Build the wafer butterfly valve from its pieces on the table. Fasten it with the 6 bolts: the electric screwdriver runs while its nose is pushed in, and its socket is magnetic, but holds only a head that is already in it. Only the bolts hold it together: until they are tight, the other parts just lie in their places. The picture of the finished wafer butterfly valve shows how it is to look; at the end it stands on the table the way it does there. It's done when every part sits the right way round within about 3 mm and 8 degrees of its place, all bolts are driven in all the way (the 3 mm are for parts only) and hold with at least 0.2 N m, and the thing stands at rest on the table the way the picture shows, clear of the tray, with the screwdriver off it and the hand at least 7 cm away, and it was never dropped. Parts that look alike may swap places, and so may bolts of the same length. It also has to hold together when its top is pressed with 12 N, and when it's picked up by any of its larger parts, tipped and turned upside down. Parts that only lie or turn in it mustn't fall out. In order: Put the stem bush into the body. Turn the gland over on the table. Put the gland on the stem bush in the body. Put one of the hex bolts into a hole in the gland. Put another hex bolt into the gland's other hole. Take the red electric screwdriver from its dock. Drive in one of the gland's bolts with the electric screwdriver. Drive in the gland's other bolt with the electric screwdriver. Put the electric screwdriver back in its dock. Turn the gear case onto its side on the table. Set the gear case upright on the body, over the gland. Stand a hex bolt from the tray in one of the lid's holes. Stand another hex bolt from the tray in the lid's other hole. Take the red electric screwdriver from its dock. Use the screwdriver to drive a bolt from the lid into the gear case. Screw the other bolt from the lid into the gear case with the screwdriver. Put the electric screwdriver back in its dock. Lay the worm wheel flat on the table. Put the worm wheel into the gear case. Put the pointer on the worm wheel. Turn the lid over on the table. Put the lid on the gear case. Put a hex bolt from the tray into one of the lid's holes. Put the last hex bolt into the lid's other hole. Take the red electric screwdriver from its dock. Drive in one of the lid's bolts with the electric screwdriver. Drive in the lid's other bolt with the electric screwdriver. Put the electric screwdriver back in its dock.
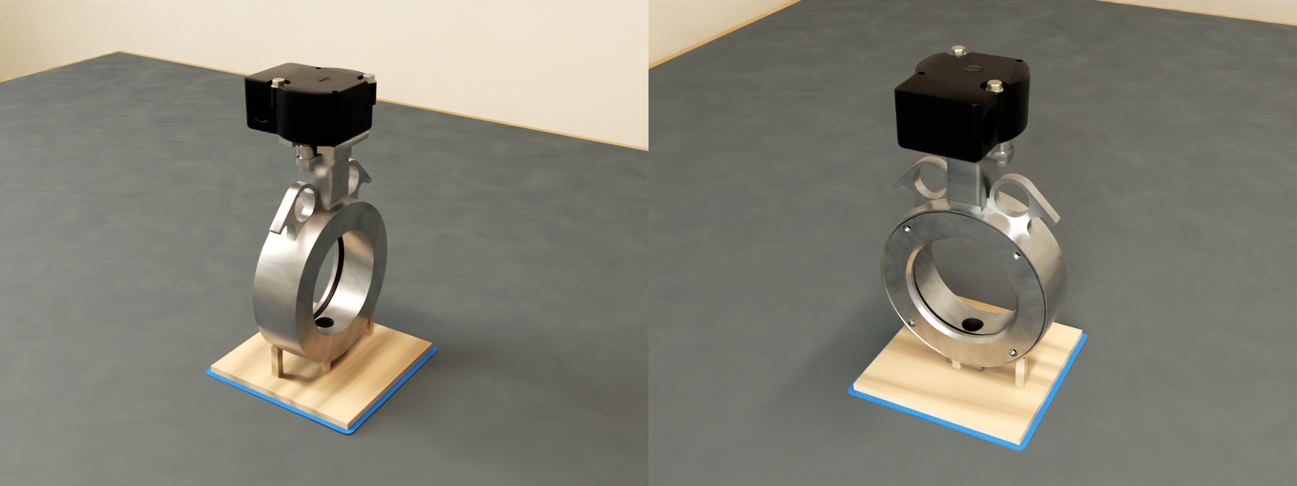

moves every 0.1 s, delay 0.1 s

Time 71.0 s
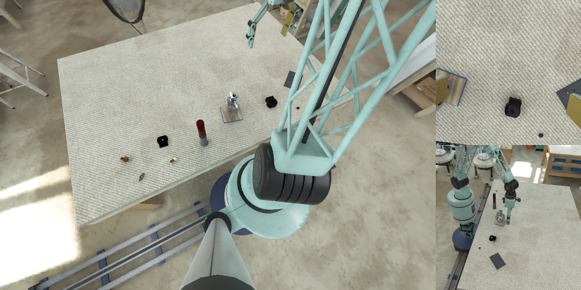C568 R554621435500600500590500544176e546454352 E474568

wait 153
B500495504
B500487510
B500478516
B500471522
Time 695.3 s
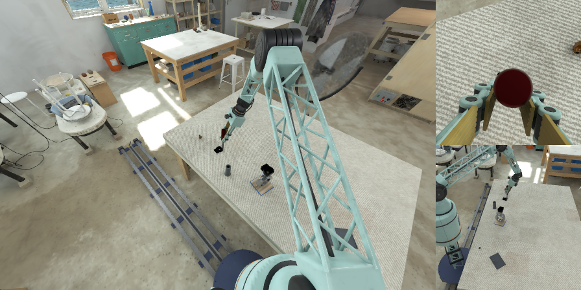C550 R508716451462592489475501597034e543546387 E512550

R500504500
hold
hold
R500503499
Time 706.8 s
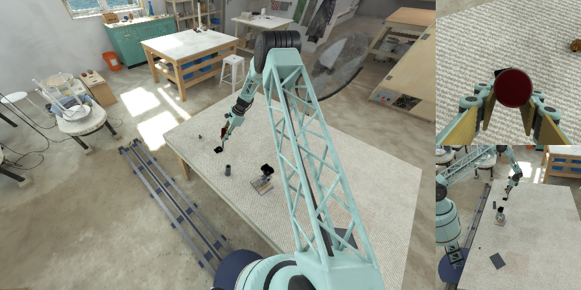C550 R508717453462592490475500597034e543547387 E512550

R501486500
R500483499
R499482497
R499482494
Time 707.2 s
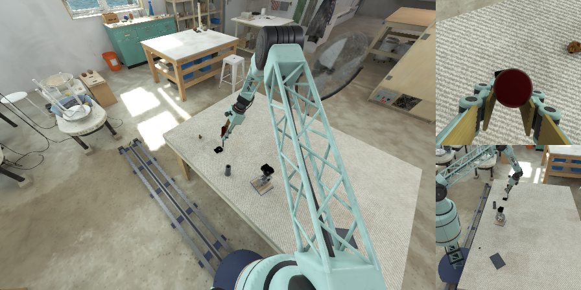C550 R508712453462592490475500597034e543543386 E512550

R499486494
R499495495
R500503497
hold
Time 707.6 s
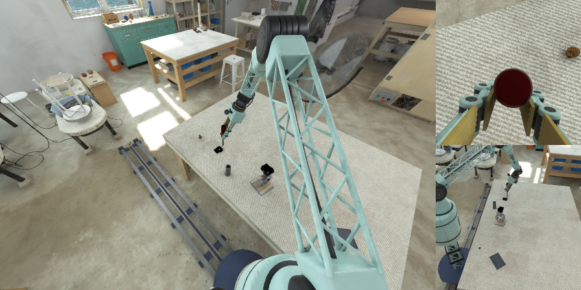C550 R508707451463592490475500597034e543538384 E512550

hold
hold
hold
hold
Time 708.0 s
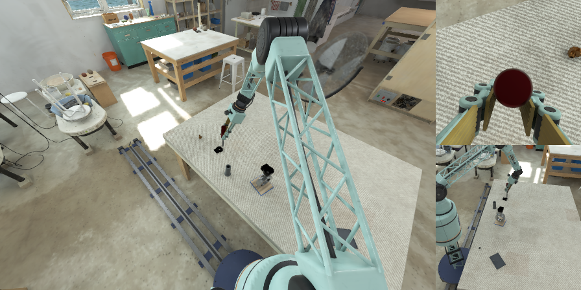C550 R508708450462592490475500597034e543539384 E512550

R500499500
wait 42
R500502500
R500508500
R500511500
R501509500
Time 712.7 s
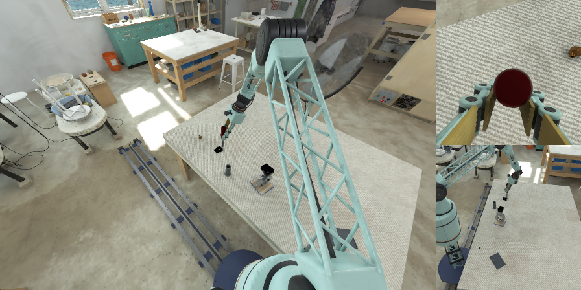C550 R508710450462592489475501597034e543540385 E512550

R501506500
R500505500
R500504499
R501502499
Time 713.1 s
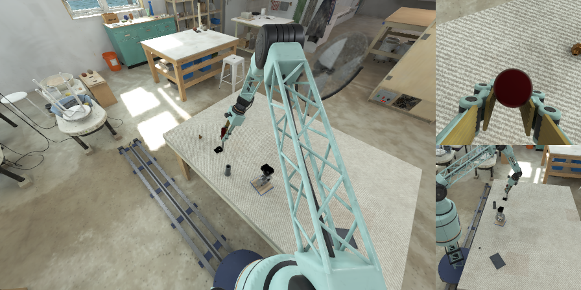C550 R508713450462592490475501597034e543543386 E512550

R501501500
hold
R500500500
R500500500
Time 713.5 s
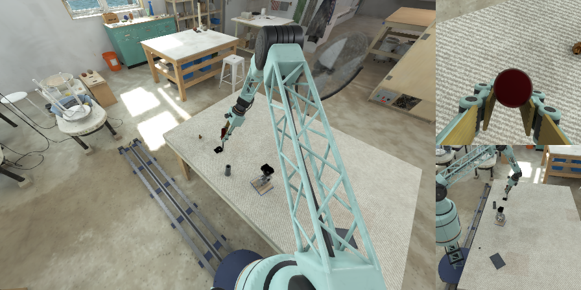C550 R508715450462592490475500597034e543544386 E512550

R500500500
R500500500
hold
hold
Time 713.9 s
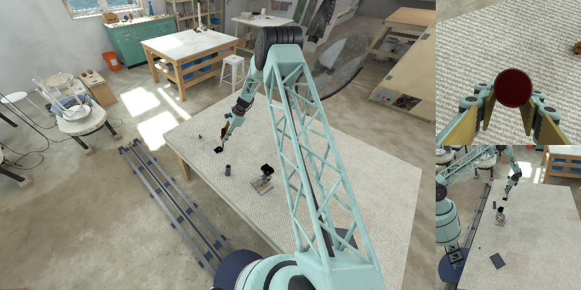C550 R508715450462592490475501597034e543544386 E512550

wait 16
R500500500
R500501500
R500501500
R501500500
R501500500
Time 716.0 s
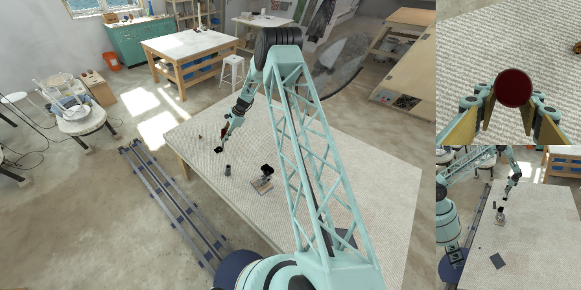C550 R508716450462592490475501597034e543545387 E512550

hold
R500501500
hold
hold
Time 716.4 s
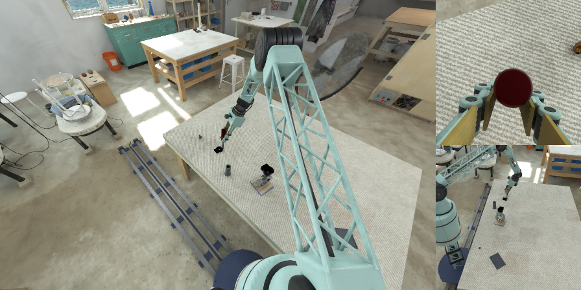C550 R508716450462592489475501597034e543545387 E512550

hold
hold
hold
hold
hold
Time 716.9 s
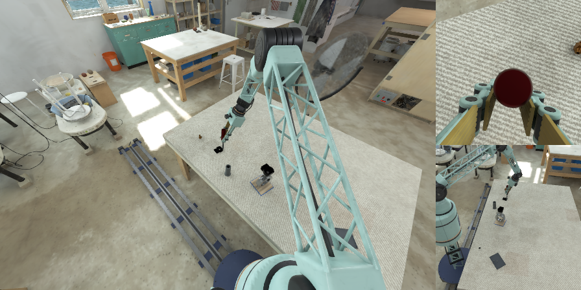C550 R508716450462592489475501597034e543545387 E512550

hold
R500502500
hold
R500503501
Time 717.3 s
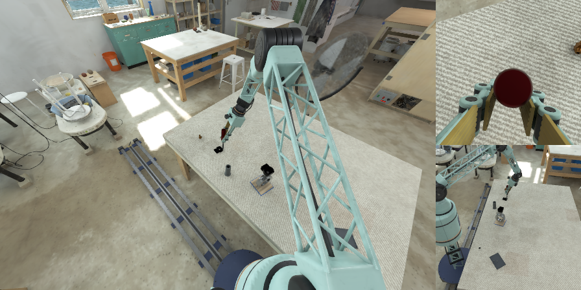C550 R508716450462592489475501597034e543545387 E512550

hold
R500503500
R500503500
hold
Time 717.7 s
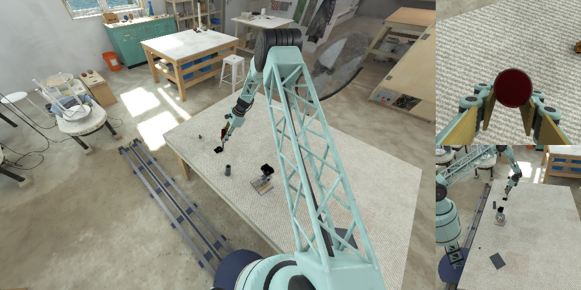C550 R508717450462592489475501597034e543546387 E512550

hold
R500503499
R499503500
R499503500
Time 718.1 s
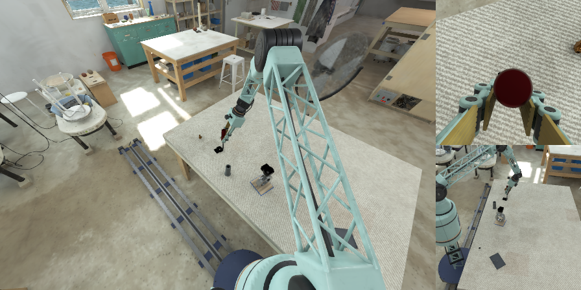C550 R509717450462592490475500597034e543546387 E512550

R499503500
R500504499
hold
hold
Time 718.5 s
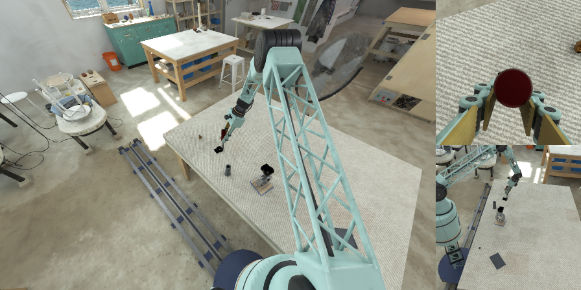C550 R508717450462592490474500597034e543546387 E512550

R499503500
R499504500
hold
R500504499
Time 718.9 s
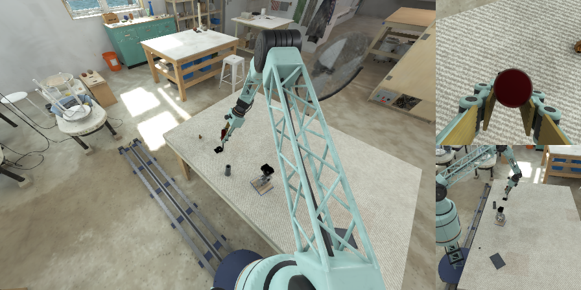C550 R508718451462592490474501597034e543546387 E512550

hold
hold
hold
R499504500
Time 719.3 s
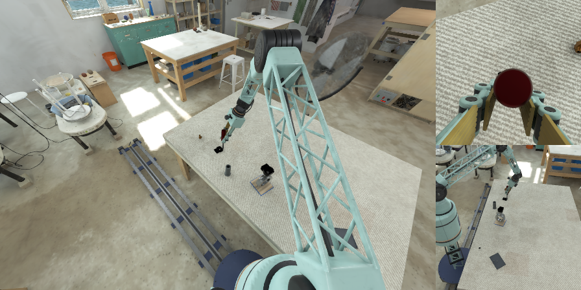C550 R508718450462592490474500597034e543546387 E512550

R499505500
hold
hold
hold
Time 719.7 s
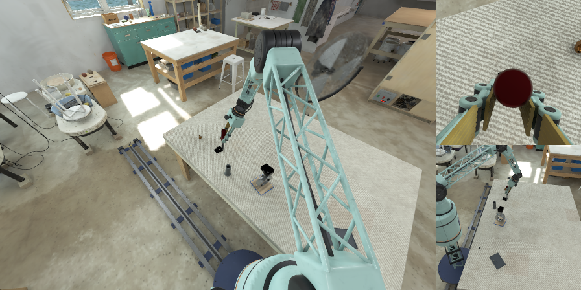C550 R508718451462592490474500597034e543547387 E512550

hold
hold
hold
hold
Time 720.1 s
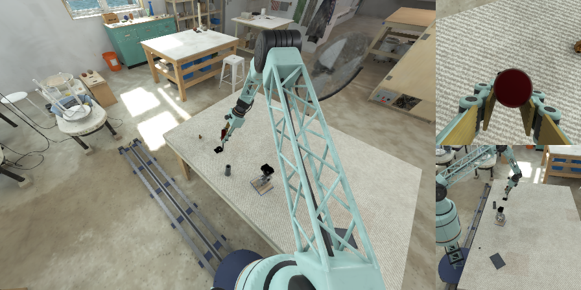C550 R508718451462592490474500597034e543547387 E512550

hold
hold
hold
hold
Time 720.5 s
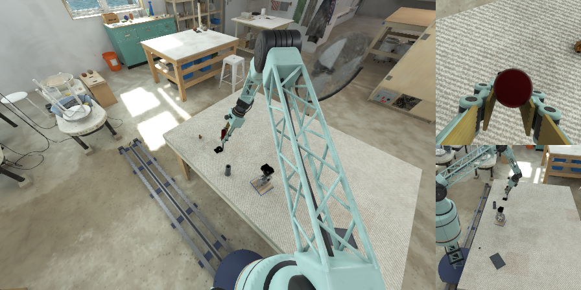C550 R508718451462592490474500597034e543547387 E512550

hold
hold
hold
hold
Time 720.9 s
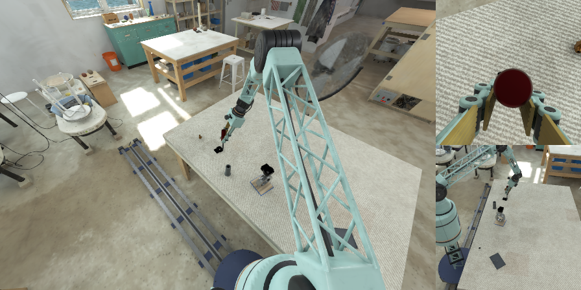C550 R508718451462592490474500597034e543547387 E512550

hold
hold
hold
hold
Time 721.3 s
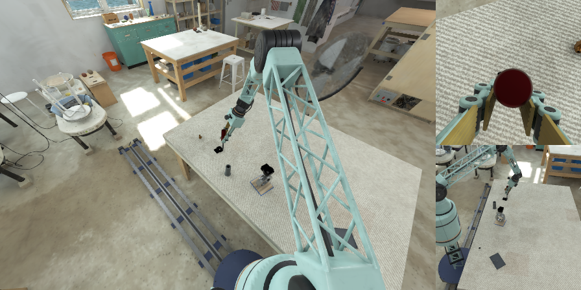C550 R508718451462592490474500597034e543547387 E512550

hold
hold
hold
hold
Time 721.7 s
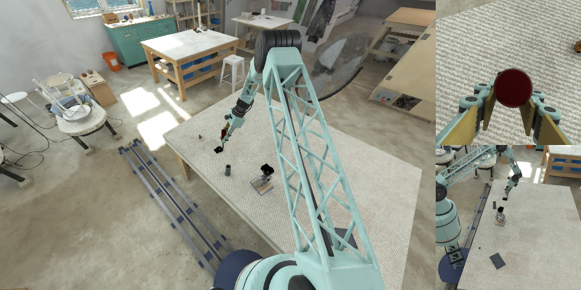C550 R508718451462592490474500597034e543547387 E512550

hold
hold
hold
R500501499
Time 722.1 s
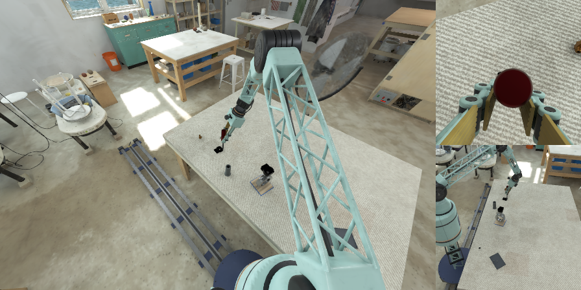C550 R508718451462592490474500597034e543547387 E512550

R500495499
R500489499
R499485500
R499474501
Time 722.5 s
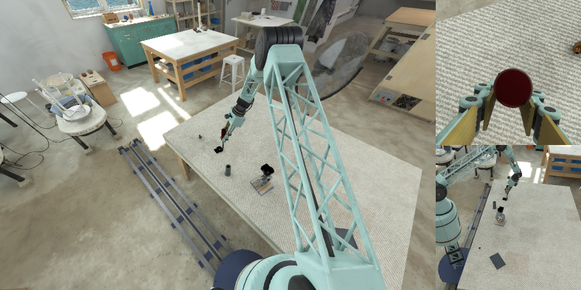C550 R508715450462592490475500597034e543544386 E512550

R499462500
R500454500
R500451500
R501452498
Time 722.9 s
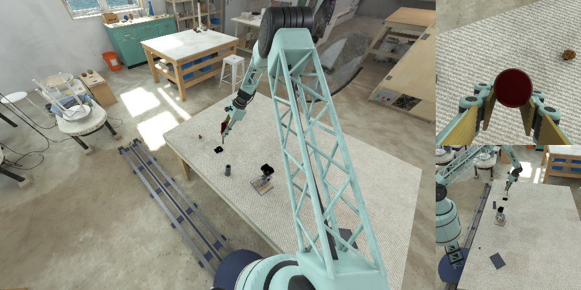C550 R508698451462592491475499597034e543533382 E512550

R502453496
R505457491499500500500
R508462485
R511469479
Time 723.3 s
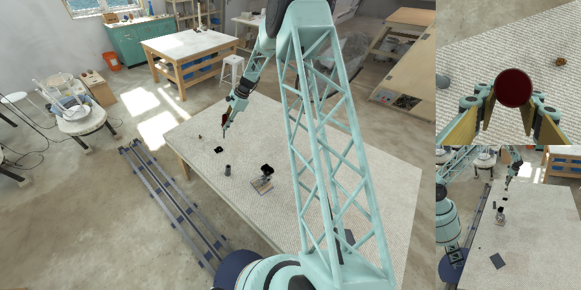C550 R510679447463592491475500597034e544518374 E512550

R515475474
R519482467
R522485461
R524487458
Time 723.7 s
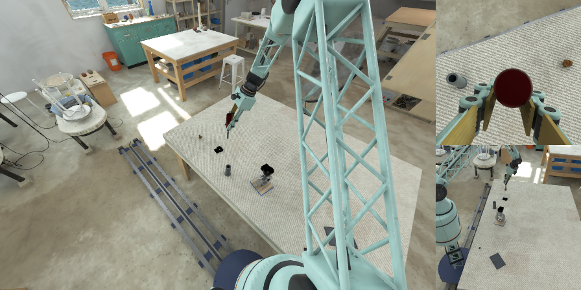C550 R517669435462592492476499597034e548504365 E512550

R525488458498499499500
R525489458
R524489458
R524489458
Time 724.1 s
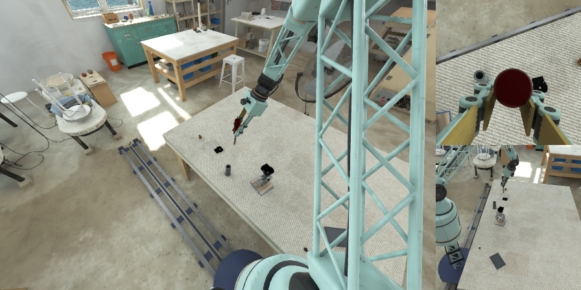C550 R526665419463592492476498597034e555492355 E512550

R524489457
R527490458
R530491459
R534494462
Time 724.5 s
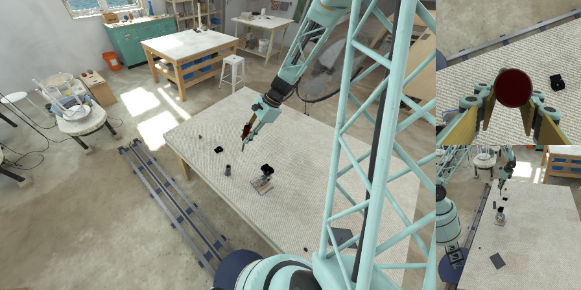C550 R539660398463592492476498597034e562482345 E512550

R537497466
R542501472
R546502478
R547504482
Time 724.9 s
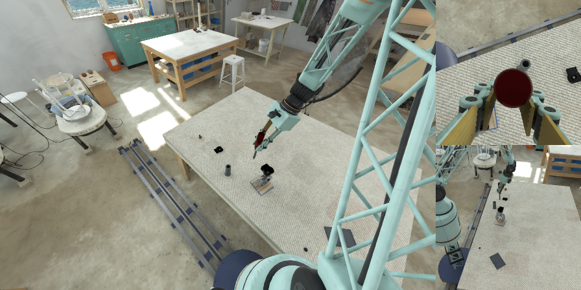C550 R556659384462592492476499597034e573477338 E512550

R544506483498499500500
R537508486
R530508488
R519508492
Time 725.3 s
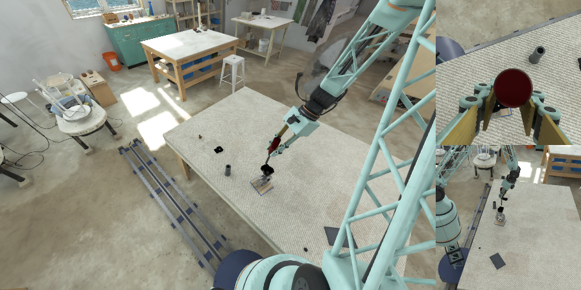C550 R573662378461591490475499597034e587479336 E512550

R510509496
R504507499
hold
hold
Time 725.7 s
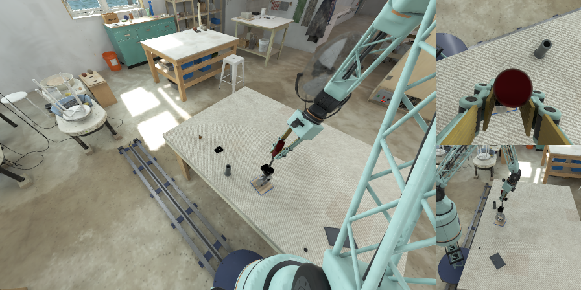C550 R577665376462592490475501597034e591481337 E512550

hold
hold
hold
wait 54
R501504500
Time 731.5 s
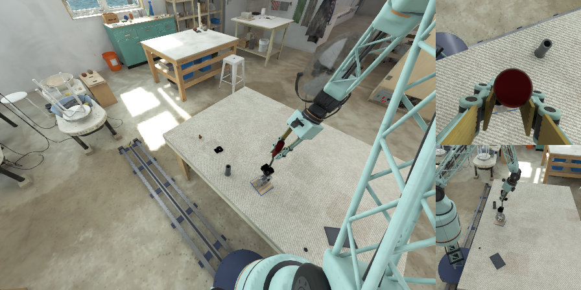C550 R577665376462592490475500597034e591481338 E512550

R501509501
R501510501
R501508500
R500506500
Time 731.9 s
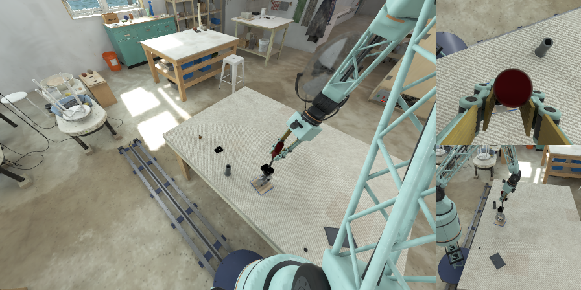C550 R577668376462592489475501597034e592483340 E512550

R500505501
R500503501
R500502500
R500501500
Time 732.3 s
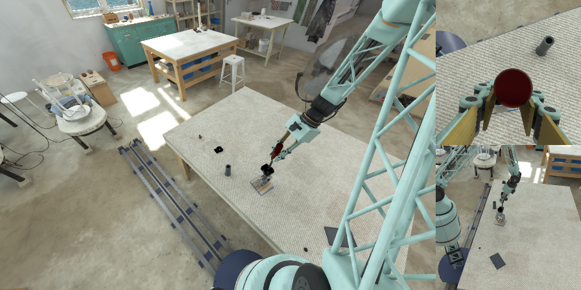C550 R577671376462592489475501597034e592485342 E512550

R500501500
hold
hold
R501500500
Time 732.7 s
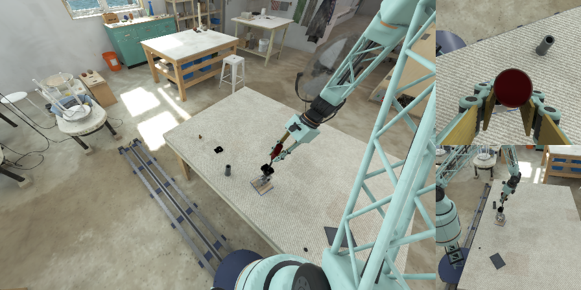C550 R577672376462592490475500597034e592486342 E512550

hold
hold
R500499500
hold
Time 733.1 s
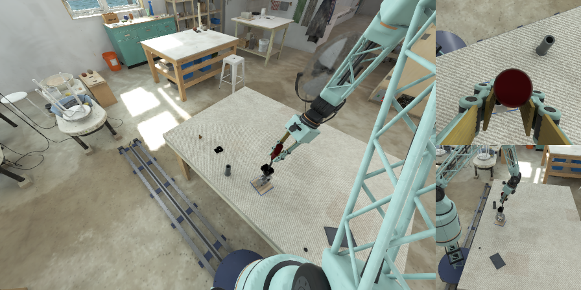C550 R577672376462592489475501597034e593486342 E512550

hold
hold
hold
hold
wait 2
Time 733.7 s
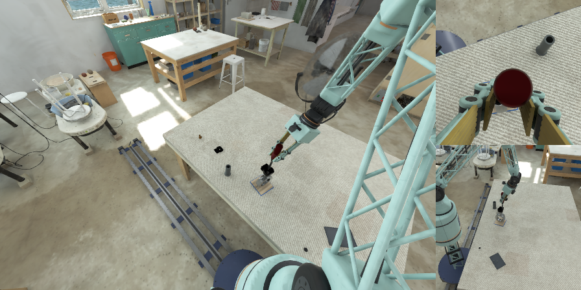C550 R577672376462592490475501597034e593486342 E512550

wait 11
R500500500
hold
R499500500
R500499500
hold
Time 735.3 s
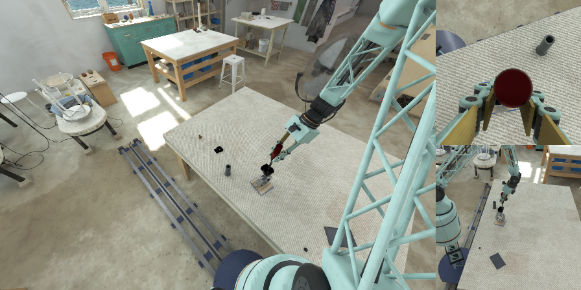C550 R577673377462592490475500597034e593486343 E512550

hold
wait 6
R499500500
R499501499
hold
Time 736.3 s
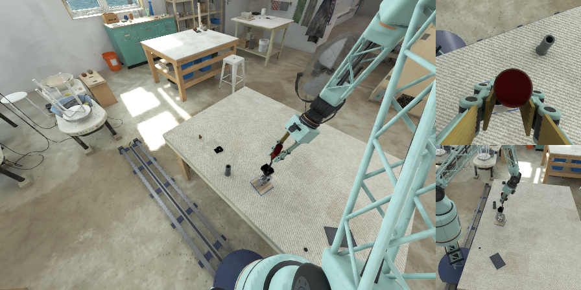C550 R577673377462592490475500597034e592486343 E512550

R500500500
hold
R500499500
hold
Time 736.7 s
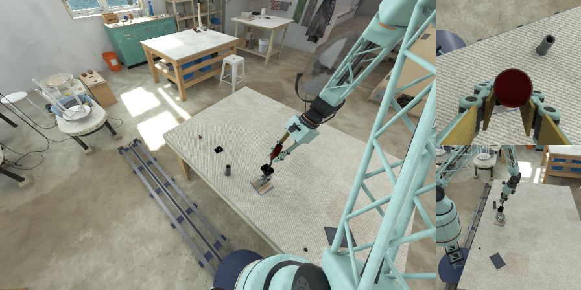C550 R577673376462592489475501597034e592486343 E512550

R500499499
R501499499
R502499500
R501499501
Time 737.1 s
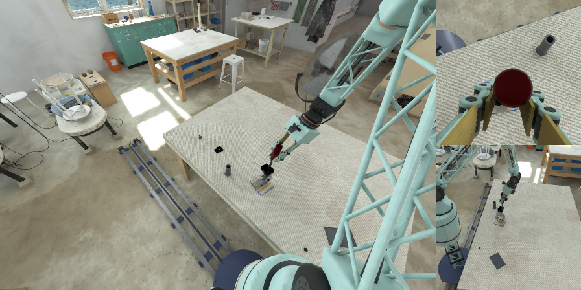C550 R577673376462592490475500597034e593486343 E512550

R499498501
hold
hold
hold
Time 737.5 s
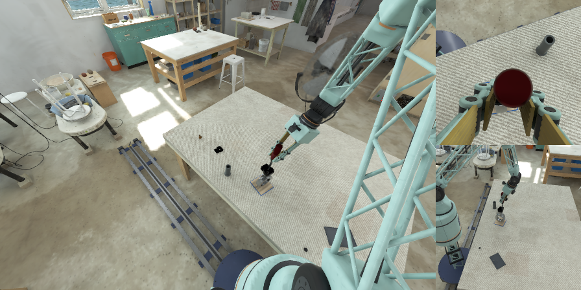C550 R577673376462592489475501597034e592486343 E512550

hold
hold
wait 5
R500500499
hold
